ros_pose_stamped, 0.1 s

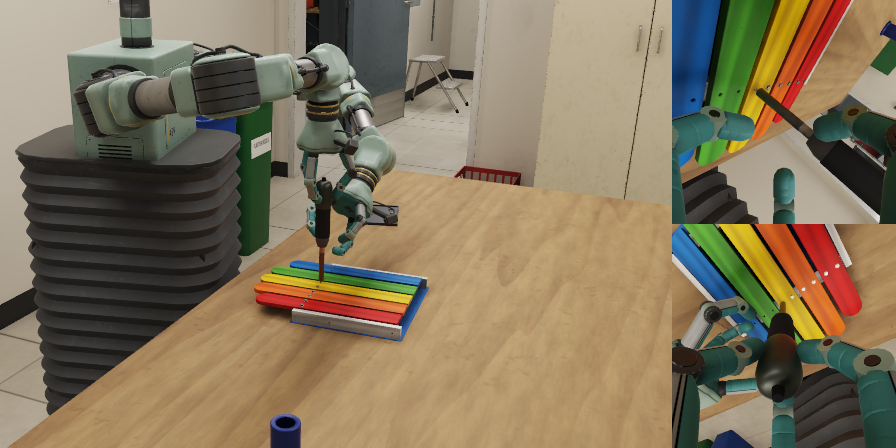R 438 -170 975, 0 4 -100, -97 -23 -1, 28, tips 0 -25 144, 18 9 143, -18 10 143. L 452 -128 859, -30 -75 -59, 70 -60 40, 50, tips 0 33 134, 29 -16 134, -29 -16 134. Base. Camera 621 -1565 1421, -10 94 -34, 99 12 2
right_pose: {position: {x: 0.4383, y: -0.1704, z: 0.9754}, orientation: {x: -0.784, y: 0.620, z: 0.010, w: 0.015}}
right_gripper: {position: 0.0282}
right_thumb: {thumb_x: 0.0000, thumb_y: -0.0254, thumb_z: 0.1444}
right_index: {index_x: 0.0179, index_y: 0.0094, index_z: 0.1433}
right_middle: {middle_x: -0.0182, middle_y: 0.0097, middle_z: 0.1431}
left_pose: {position: {x: 0.4525, y: -0.1275, z: 0.8591}, orientation: {x: 0.842, y: 0.293, z: -0.299, w: 0.341}}
left_gripper: {position: 0.0498}
left_thumb: {thumb_x: 0.0000, thumb_y: 0.0328, thumb_z: 0.1335}
left_index: {index_x: 0.0287, index_y: -0.0164, index_z: 0.1337}
left_middle: {middle_x: -0.0285, middle_y: -0.0163, middle_z: 0.1337}
base: {forward: 0.0000, left: 0.0000, turn_left: 0.000}

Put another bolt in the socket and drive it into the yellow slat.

right_pose: {position: {x: 0.4353, y: -0.1618, z: 0.9750}, orientation: {x: -0.785, y: 0.620, z: -0.002, w: 0.005}}
right_gripper: {position: 0.0133}
right_thumb: {thumb_x: -0.0010, thumb_y: -0.0094, thumb_z: 0.1373}
right_index: {index_x: 0.0046, index_y: 0.0015, index_z: 0.1362}
right_middle: {middle_x: -0.0025, middle_y: -0.0023, middle_z: 0.1333}
left_pose: {position: {x: 0.4524, y: -0.1276, z: 0.8592}, orientation: {x: 0.842, y: 0.293, z: -0.299, w: 0.341}}
left_thumb: {thumb_x: 0.0000, thumb_y: 0.0327, thumb_z: 0.1335}
left_index: {index_x: 0.0288, index_y: -0.0164, index_z: 0.1336}
left_middle: {middle_x: -0.0287, middle_y: -0.0164, middle_z: 0.1336}
base: {forward: 0.0000, left: -0.0002, turn_left: 0.000}
